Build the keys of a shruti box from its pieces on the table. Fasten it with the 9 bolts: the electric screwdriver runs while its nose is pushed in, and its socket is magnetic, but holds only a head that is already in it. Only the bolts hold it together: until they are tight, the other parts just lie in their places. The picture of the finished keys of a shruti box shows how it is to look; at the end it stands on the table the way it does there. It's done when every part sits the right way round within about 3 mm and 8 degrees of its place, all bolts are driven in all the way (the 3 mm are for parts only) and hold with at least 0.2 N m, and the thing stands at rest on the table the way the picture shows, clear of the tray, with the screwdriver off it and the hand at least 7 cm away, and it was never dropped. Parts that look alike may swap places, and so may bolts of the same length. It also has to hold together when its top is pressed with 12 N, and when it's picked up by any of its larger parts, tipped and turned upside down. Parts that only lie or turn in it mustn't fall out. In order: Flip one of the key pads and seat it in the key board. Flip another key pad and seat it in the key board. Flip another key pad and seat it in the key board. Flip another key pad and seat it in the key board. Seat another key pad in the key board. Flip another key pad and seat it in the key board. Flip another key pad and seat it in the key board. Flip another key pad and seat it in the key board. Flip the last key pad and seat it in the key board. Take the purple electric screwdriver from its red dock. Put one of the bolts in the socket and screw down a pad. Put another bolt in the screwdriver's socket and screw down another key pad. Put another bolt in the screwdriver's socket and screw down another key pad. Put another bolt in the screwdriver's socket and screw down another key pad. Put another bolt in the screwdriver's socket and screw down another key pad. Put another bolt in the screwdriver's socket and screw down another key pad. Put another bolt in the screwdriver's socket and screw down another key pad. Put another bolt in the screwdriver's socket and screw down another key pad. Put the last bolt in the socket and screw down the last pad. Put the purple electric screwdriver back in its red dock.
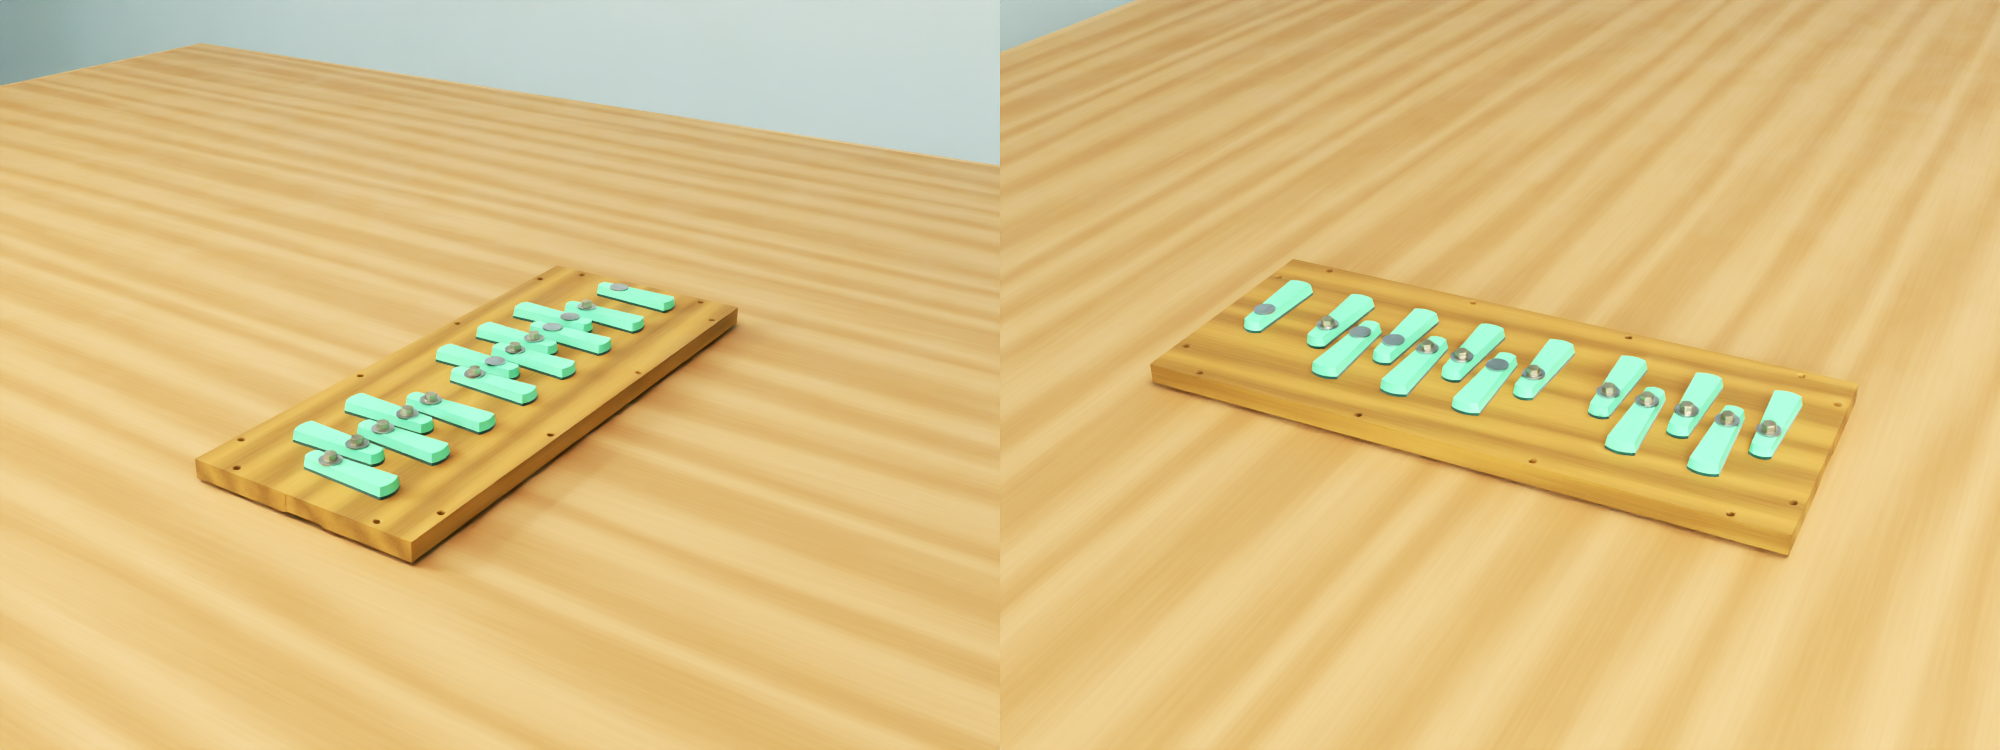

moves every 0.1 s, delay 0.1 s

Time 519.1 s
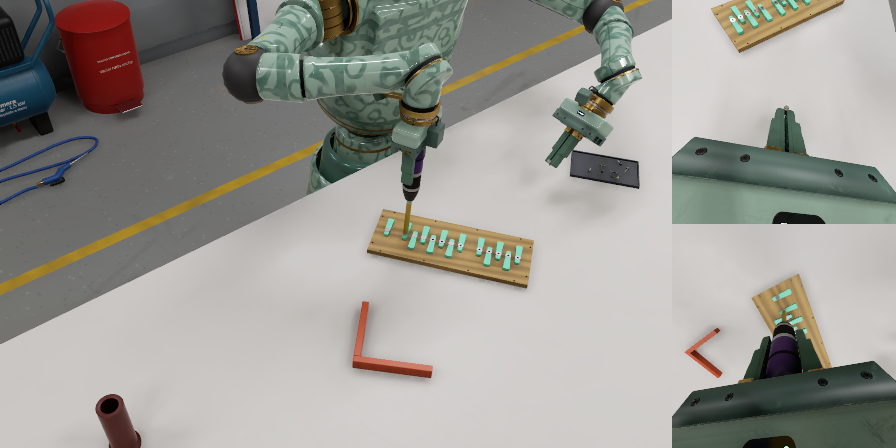C543 R535696493503600500548498588033e464647501 L611718531444573461449507586002e656678625

R500503500 L460493476489497527500
L469497482491498521500
L480501488494498513500
L490503494497499507500
L496503497
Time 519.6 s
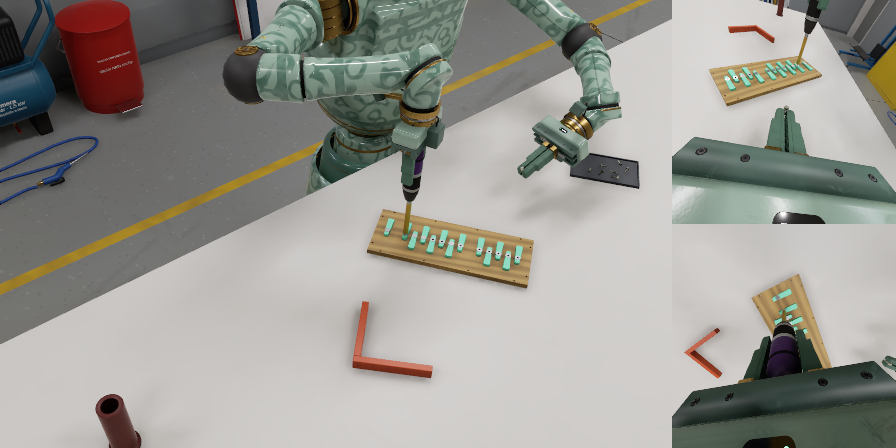C543 R535696493503600501548498588033e465647501 L595716521424541449445500583002e647694622

R500504500
hold
hold
hold
hold
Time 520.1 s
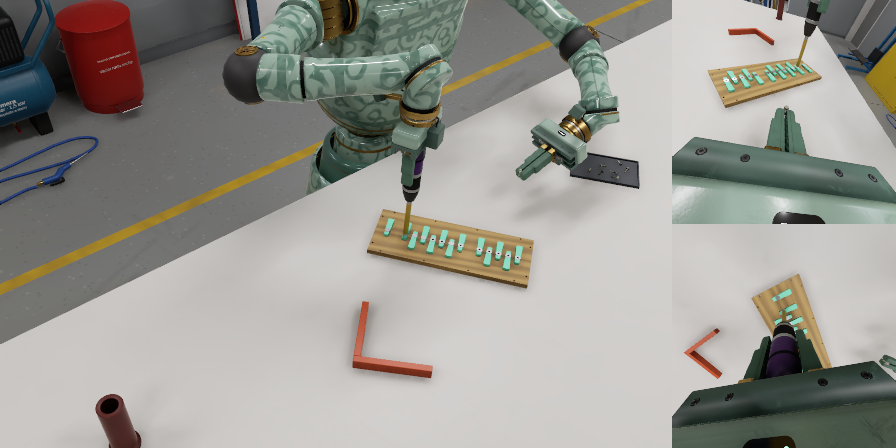C543 R535696493503600500548498588033e465647501 L594717521424540449445500583002e646696621

hold
R499503500
hold
hold
R500503500
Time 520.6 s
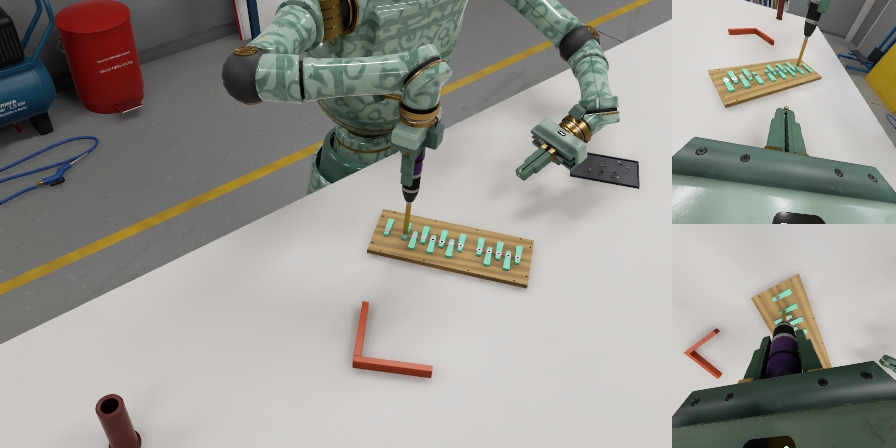C543 R535696493503600500548498588033e464648501 L594717521424540449445500583002e646696621

hold
hold
R500503500
hold
hold
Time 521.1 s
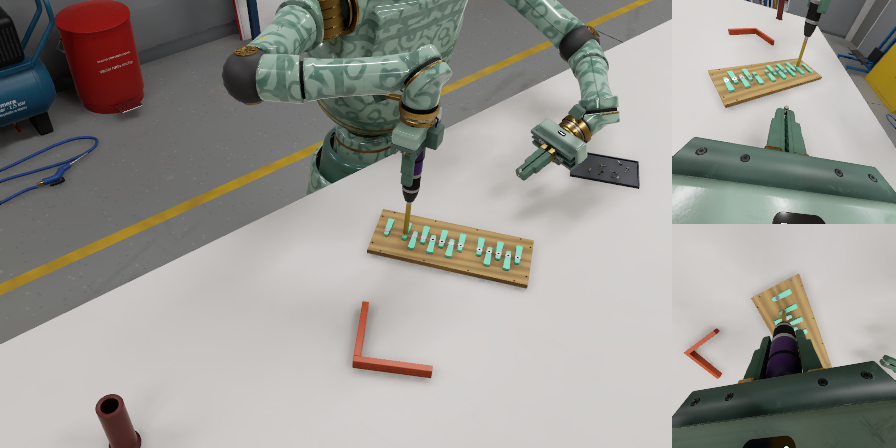C543 R535697493503600500548498588033e464648501 L594717521424540449445500583002e646696621

R500503500
hold
hold
R500504500
hold
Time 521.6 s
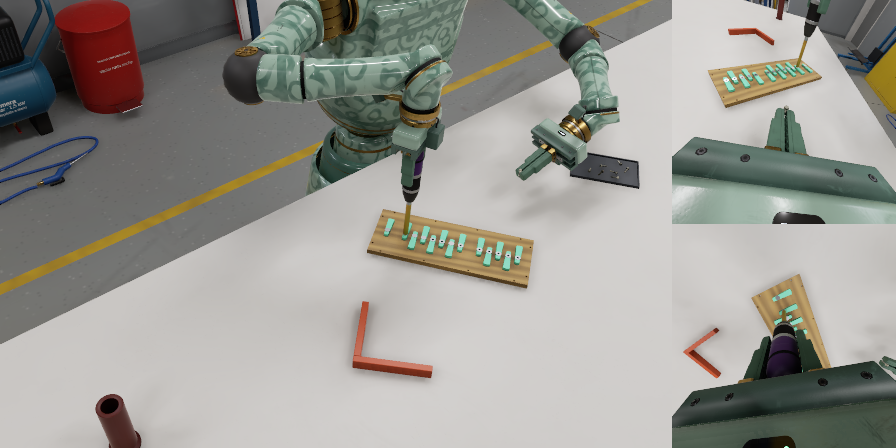C543 R535697493503600500547498588033e465648501 L594717521424540449445500583002e646696621

R500503500
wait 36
R500503500500500500500
R502503501499500502500
R505502503498500505500
R509502505496500508500e522498494
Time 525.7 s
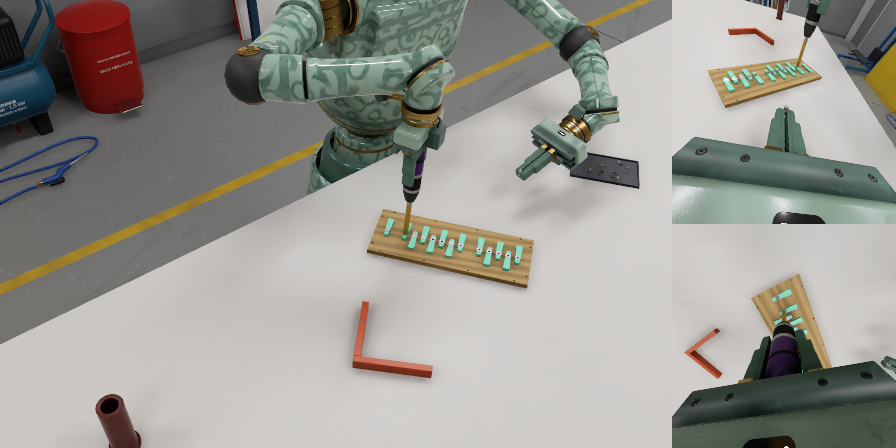C543 R536697493500600499548501588033e467647500 L594717521424540449445500583002e646696621

R512503506495500510500 Le498502501
R514503507494500512500
R515504507494500513500
R516505506494500513500
R514504506494499511500
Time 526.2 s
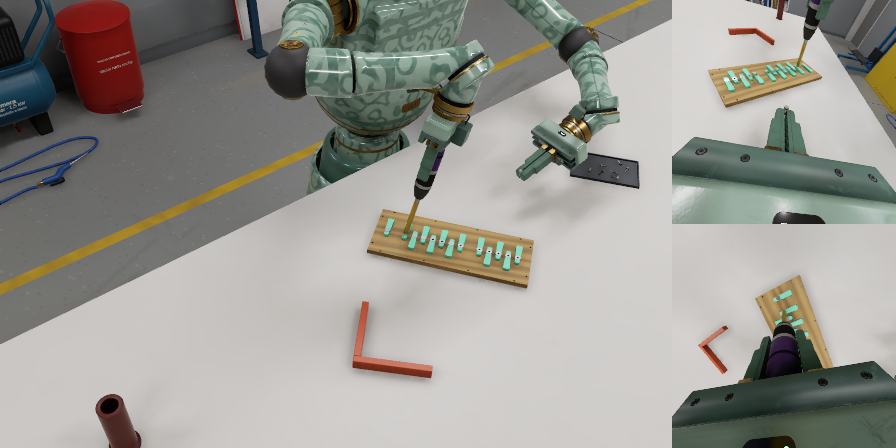C543 R544697497477597490546520587033e487641497 L595717521424540449445500583002e645696621

R512504505495499509500
R508503503496500506500
R505501502
R502499501498499500500
R501497501
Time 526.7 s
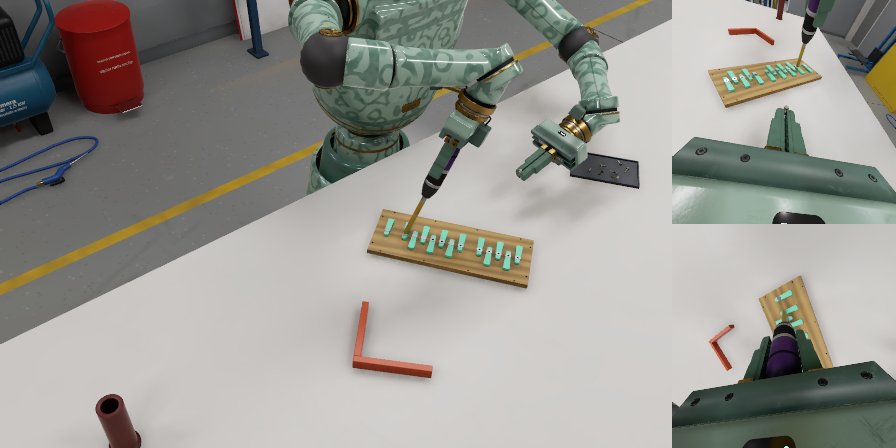C543 R548698499467593485543529585033e497638498 L594717521424540449445500583002e645696621

R501495500
R501494500 L500499501
R501495501
R502495502
R502495502
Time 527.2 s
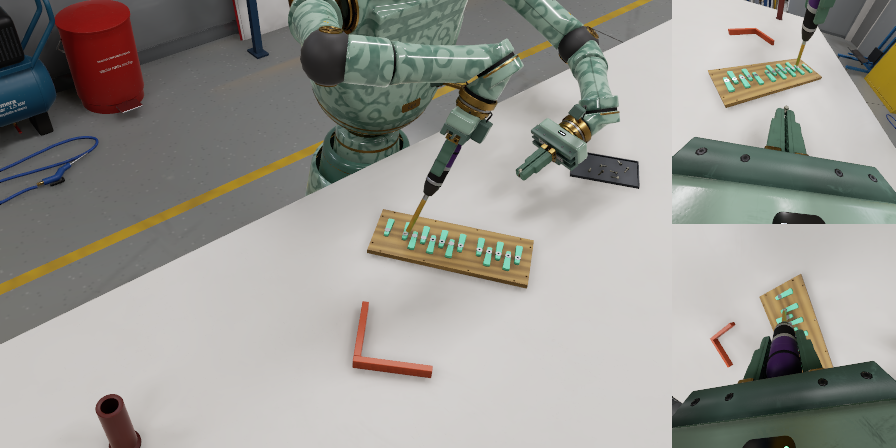C543 R549696499468593484543530585033e498636499 L594717521424540449445500583002e645696622

R501495502
R501495502
R502495502
R506493503500501499500
R512490506500503497500
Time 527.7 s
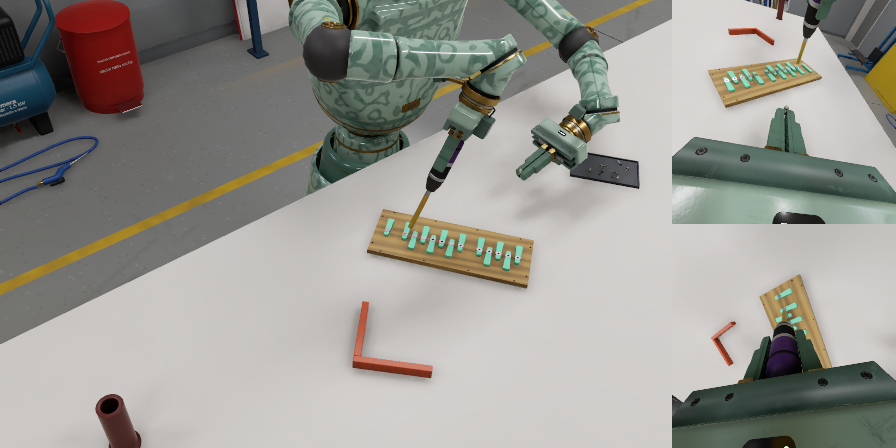C543 R550694500468593484543529585033e499635499 L595717521424540449445500583002e645696622

R521485511501505495500
R531481516501506492500
R539478519501507490500
R542477521502508489500
R542476521503509489500e523493508
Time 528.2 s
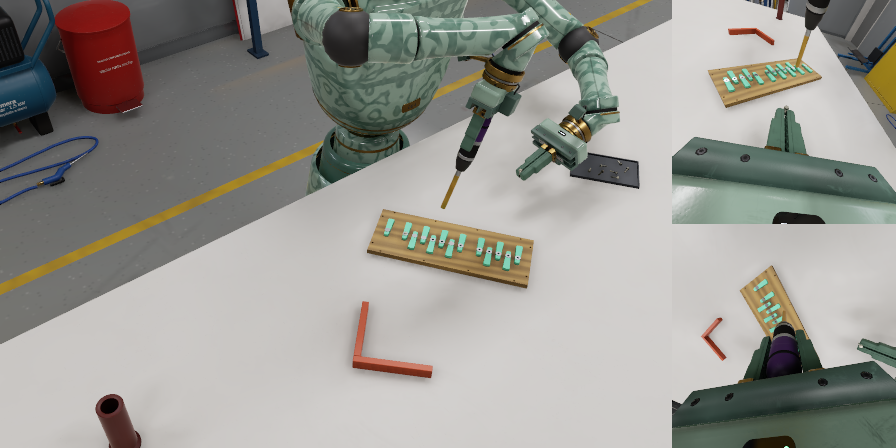C543 R567685508480597490556520580033e509629503 L595717521424540449445500583002e645696621

R542476520503510488500 Le499501500
R542477519503510489500
R542476519503509489500
R538482517503508490500
R531489512502506492500
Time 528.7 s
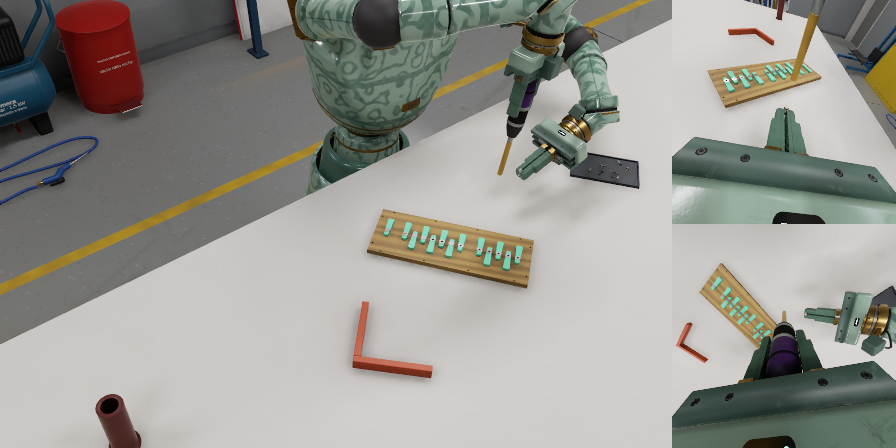C543 R588674518498600498571503570033e521625509 L594717521424540449445500583002e645696622

R520495508502504495500
R509499505501502497500
hold
R500500500
hold
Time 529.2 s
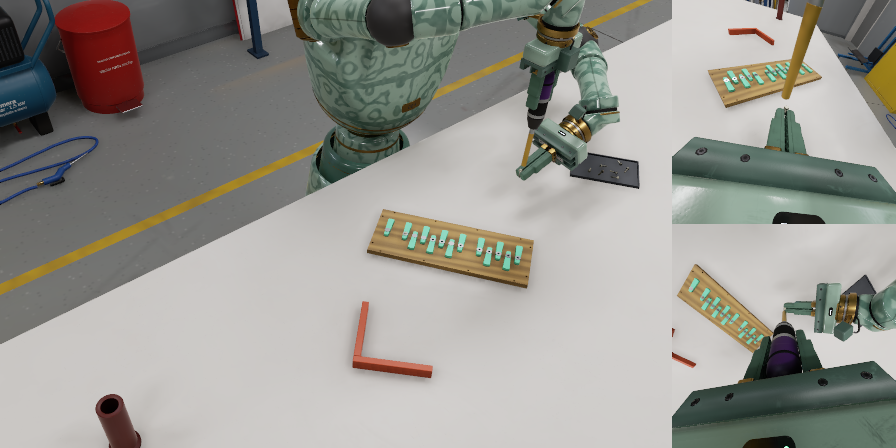C543 R594673520503600499574498567033e524625510 L594717521424540449445500583002e645696622

hold
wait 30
R499500501
R499501502
R498503502
R498505503
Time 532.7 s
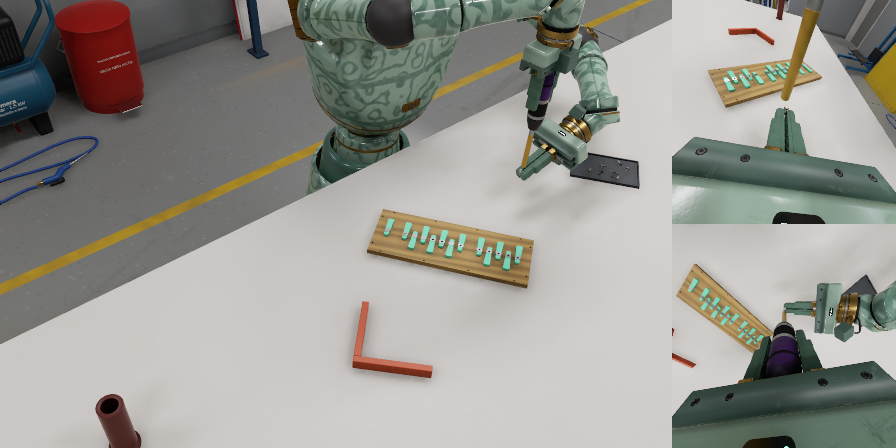C543 R594674520503600499574499567033e524626510 L595717521424540449445500583002e645696622

R498506503
R498504502
R499502501
R499501501
hold
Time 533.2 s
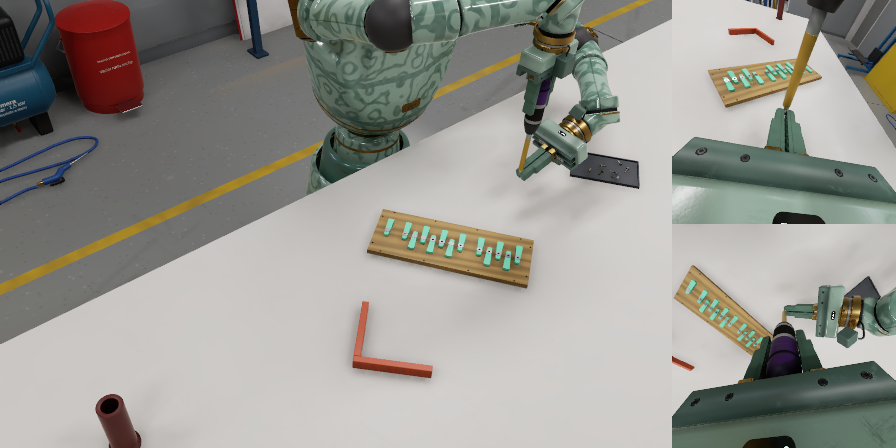C543 R593677521503600499574499567033e524627509 L595717521424540449445500583002e645696622

R500500501
R500499501500497500500
R500499501500491500500
R499499501500486500500
R499499501500484500500
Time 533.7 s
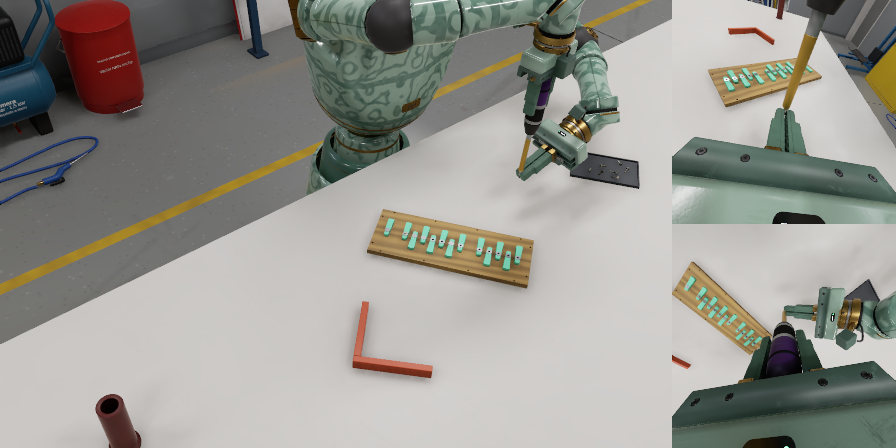C543 R594677521503600499568499573033e524628509 L595717521424540449445500583002e645696622

R499499500500484500500
R499499500500484500500
hold
R500499501500501500500
R500499501500506500500
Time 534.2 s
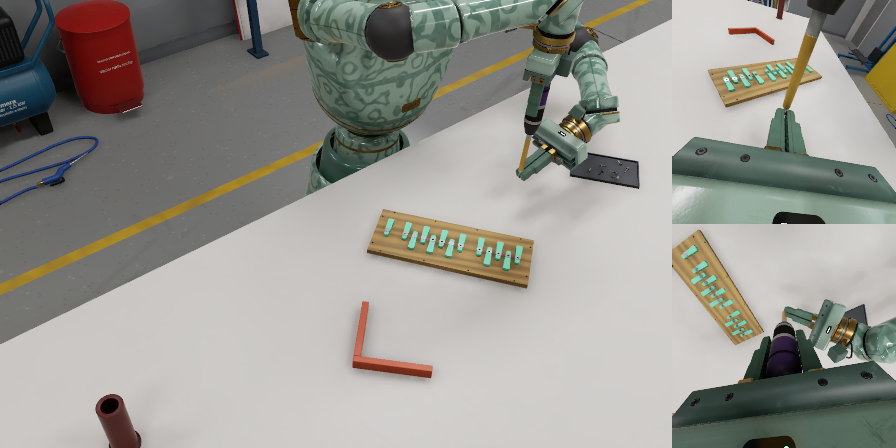C543 R594677521503600500549498587033e524631508 L594717521424540449445500583002e645696621

R500500501500505500500
hold
hold
hold
L500498501499500501500
hold
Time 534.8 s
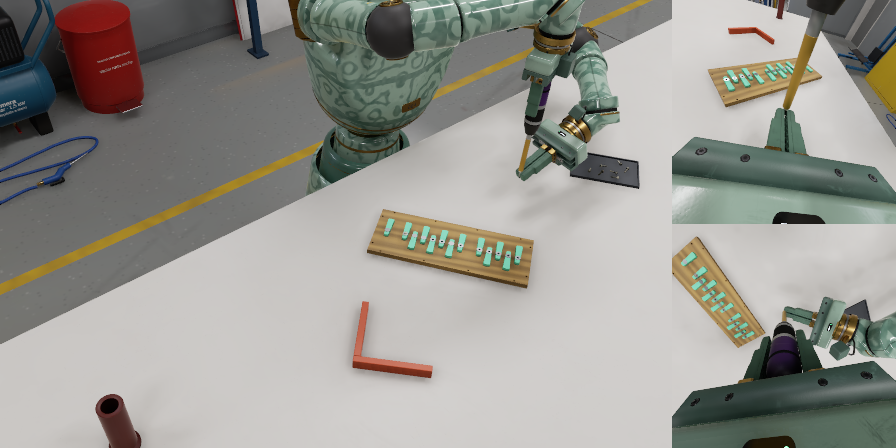C543 R594677521503600500554498584033e524630508 L595717521424540449445500583002e645697622

hold
L499498500
hold
hold
hold
